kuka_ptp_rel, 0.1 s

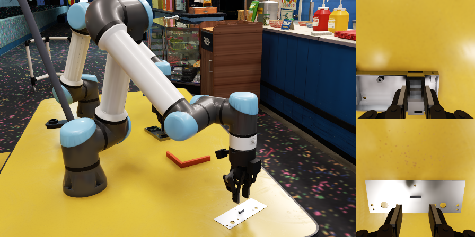R joints -46 18 113 131 90 -164, 521 -706 68, 0 0 -100, 88 47 0, 35. L joints 40 24 107 131 90 59, 409 -49 50, 0 1 -100, 32 -95 0, 21. Camera 168 -1568 618, 19 93 -32, 98 -21 -3

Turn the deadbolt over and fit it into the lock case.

L: PTP_REL {A1 0.00, A2 0.13, A3 0.02, A4 0.15, A5 0.00, A6 0.00}
L: GRIP(16.8)
